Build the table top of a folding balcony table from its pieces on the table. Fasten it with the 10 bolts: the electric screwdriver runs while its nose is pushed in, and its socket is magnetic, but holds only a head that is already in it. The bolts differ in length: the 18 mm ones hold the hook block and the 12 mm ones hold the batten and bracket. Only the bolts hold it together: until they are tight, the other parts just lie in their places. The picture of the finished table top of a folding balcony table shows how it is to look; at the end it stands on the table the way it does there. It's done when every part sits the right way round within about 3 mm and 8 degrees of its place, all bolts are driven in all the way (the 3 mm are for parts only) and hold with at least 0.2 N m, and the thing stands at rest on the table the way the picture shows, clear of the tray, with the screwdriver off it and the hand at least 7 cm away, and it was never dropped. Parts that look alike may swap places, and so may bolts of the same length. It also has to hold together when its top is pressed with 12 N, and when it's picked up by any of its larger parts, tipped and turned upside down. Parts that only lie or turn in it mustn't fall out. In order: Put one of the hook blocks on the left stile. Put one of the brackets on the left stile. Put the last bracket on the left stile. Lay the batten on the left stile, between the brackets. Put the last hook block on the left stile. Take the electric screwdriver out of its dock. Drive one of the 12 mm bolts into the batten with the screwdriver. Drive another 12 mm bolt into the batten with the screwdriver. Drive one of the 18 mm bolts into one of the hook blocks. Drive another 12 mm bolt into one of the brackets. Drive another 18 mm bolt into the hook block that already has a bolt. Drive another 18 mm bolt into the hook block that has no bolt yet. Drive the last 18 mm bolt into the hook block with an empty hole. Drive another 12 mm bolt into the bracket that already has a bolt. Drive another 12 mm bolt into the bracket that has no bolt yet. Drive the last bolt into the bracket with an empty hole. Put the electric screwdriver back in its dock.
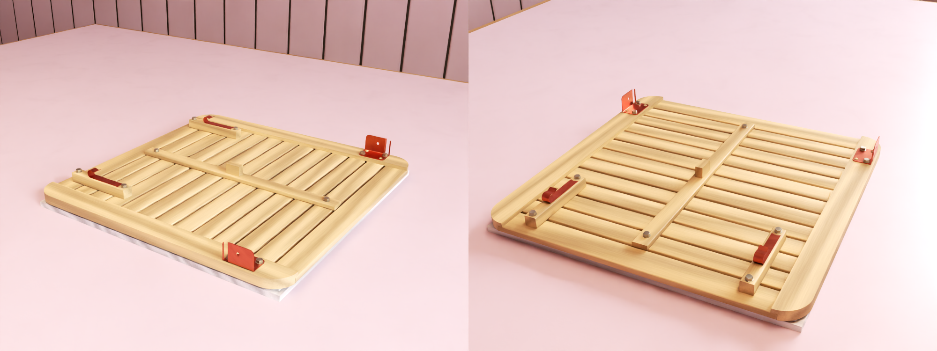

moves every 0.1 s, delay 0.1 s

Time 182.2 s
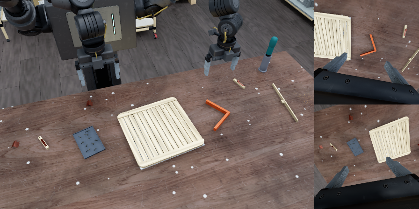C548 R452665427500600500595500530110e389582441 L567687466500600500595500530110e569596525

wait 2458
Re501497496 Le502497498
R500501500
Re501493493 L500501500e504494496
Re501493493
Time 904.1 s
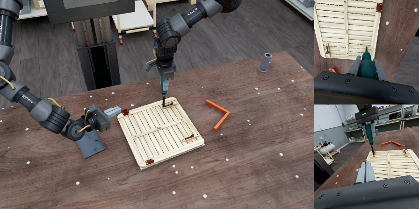C548 R463715438571523567569500428002e367656421 L510712469500600500473500596034e560608476

L500503501
hold
hold
L500504500
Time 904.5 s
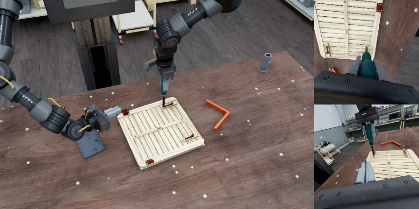C548 R463715438571523567569500428002e367656421 L510712469500600500473500596034e560608476

hold
hold
hold
hold
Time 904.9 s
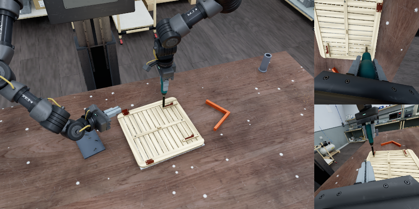C548 R463715438571523567569500428002e367656421 L510712469500600500473500596034e560608475

hold
hold
hold
L501503500
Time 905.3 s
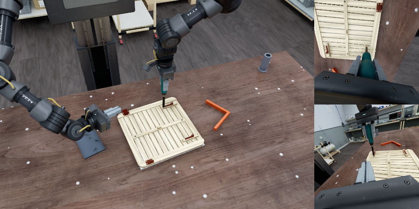C548 R463715438571523567569500428002e367656421 L510712469500600500473500596034e560608475

hold
L501503501
L500504501
hold
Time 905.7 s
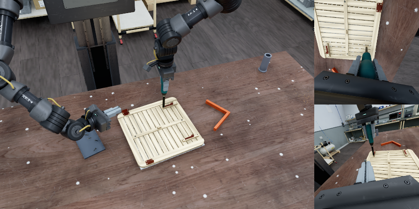C548 R463715438571523567569500428002e367656421 L510712469500600500473500596034e561609476

hold
hold
hold
hold
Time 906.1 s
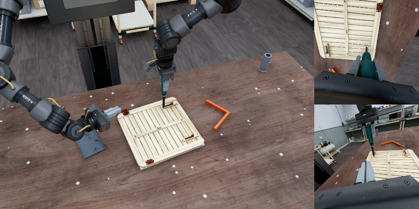C548 R463715438571523567569500428002e367656421 L510713469500600500473500596034e560609476

hold
hold
hold
hold
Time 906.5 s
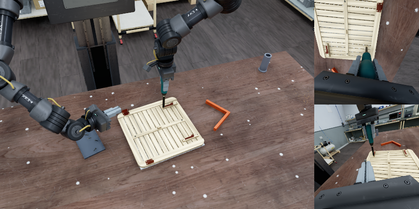C548 R463715438571523567569500428002e367656421 L510713469500600500473500596034e560609476

hold
hold
hold
hold
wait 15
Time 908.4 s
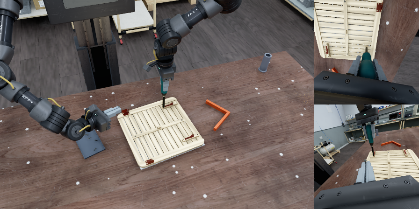C548 R463715438571523567569500428002e367656421 L510713469500600500473500596034e560609476

hold
hold
hold
hold
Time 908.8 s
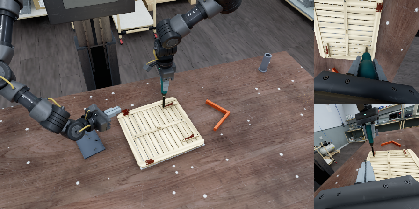C548 R463715438571523567569500428002e367656421 L510713469500600500473500596034e560609476

hold
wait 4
L500501500500498500500
L500499500500496500500
L500495500500496500500
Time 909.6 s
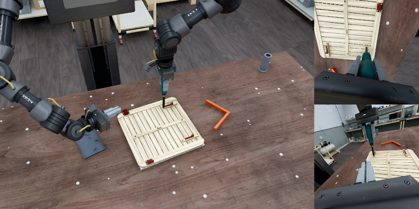C548 R463715438571523567569500428002e367656421 L510712469500600500472500596034e560609476

L500493500
L501493500
hold
hold
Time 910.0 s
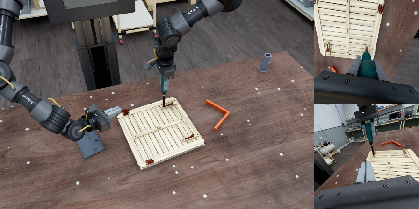C548 R463715437571523567569500428002e367656421 L510710469500600500469500595034e560607476

hold
hold
hold
hold
hold
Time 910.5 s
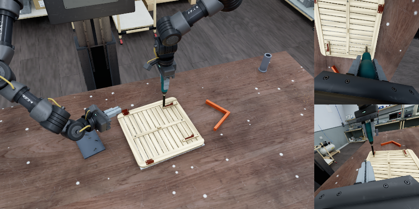C548 R463715437571523567569500428002e367656421 L510710469500600500469500595034e561607476

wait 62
L499497500
L499492501
L499485500500499500500
L498475499500498500500
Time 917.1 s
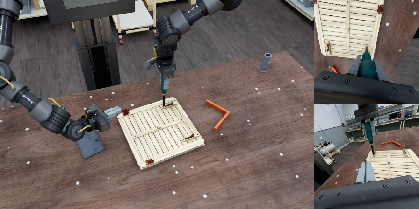C548 R463715437571523567569500428002e367656421 L510708469500600500469500595034e561605476

L494466496500496500500
L487459491500492500500e488462493
L480456487500486500500
L473456483500481500500
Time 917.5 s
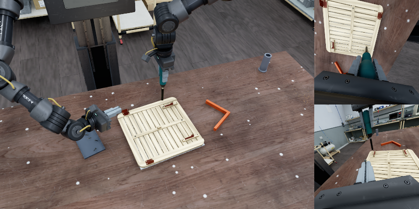C548 R463715438570523567569500428002e367656421 L506694466500600500459500591034e557592474

L468459480500477500500
L464463477500474500500
L462466476500472500500
L460469474500470500500e462474484
